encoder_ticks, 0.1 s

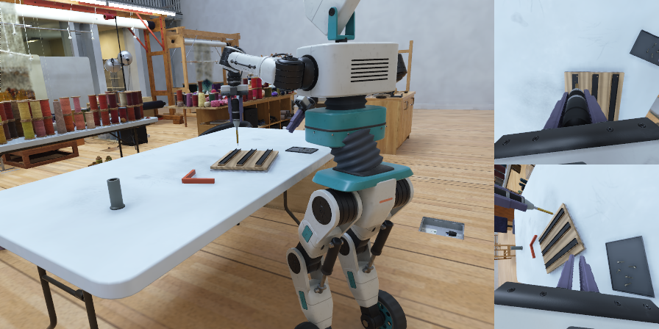R joints 65 44 -70 89 -73 63 29, 506 -79 125, 1 69 -72, 9 -72 -69, 13. L joints 103 14 -112 47 -68 86 -4, 618 164 189, 0 0 -100, -55 -84 0, 37. Torso joints 335. Base. Camera -877 878 409, 86 -44 -26, -47 -88 -5
2789,2552,1255,3066,1220,2770,2378,13,3223,2203,776,2581,1276,3024,2007,37,335,0,0,2048

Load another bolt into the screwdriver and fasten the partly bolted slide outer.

2850,2543,1204,3071,1170,2809,2638,13,3216,2203,777,2569,1272,3020,1982,10,335,0,0,2048
